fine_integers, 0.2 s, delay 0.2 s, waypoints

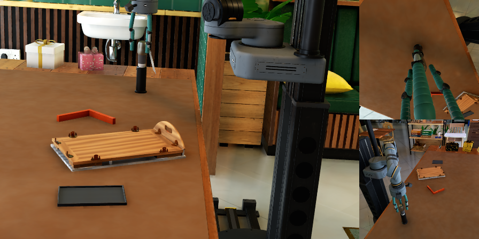R 477 -325 177, 2 -3 -100, -99 -10 -2, 62. Base. Camera 314 1855 528, 0 -96 -28, -100 -2 6
47651,-32493,17718,23265,-20988,496,6194,0,0,0

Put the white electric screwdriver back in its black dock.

47616,-32310,24526,23173,-21094,503,6188,37,-41,0
